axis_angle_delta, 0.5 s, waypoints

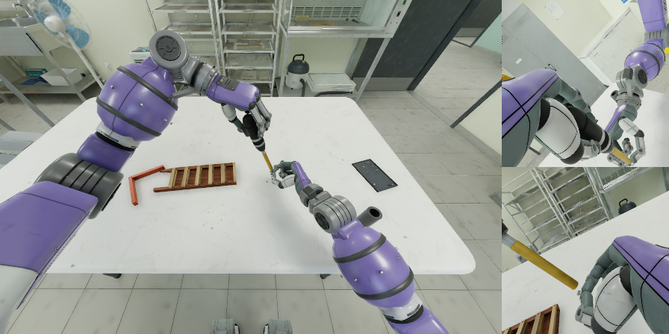R 499 -66 878, 38 81 -46, 92 -37 10, 0, tips 17 39 106, 19 51 108, 7 44 69, -10 41 62. L 491 -10 1052, 0 -40 -92, 34 86 -38, 22, tips 15 -25 124, 23 -62 125, 6 -61 126, -10 -43 56. Base. Head 0 50. Camera 164 0 1308, 64 0 -77, 0 -100 0

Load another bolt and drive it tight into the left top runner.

right position: -0.2 -0.3 0.7; rotation: 0.26 0.06 -0.96 7.5; gripper: 0.0; thumb: 0.1 0.2 -0.1; index: 0.0 -0.1 -0.1; middle: 0.0 0.0 0.0; ring: 0.0 0.0 0.0
left position: 0.0 0.0 0.1; gripper: 0.7; thumb: 0.1 -2.2 -0.7; index: -0.2 1.0 -0.4; middle: 0.0 1.2 -0.6; ring: 0.0 0.0 0.0
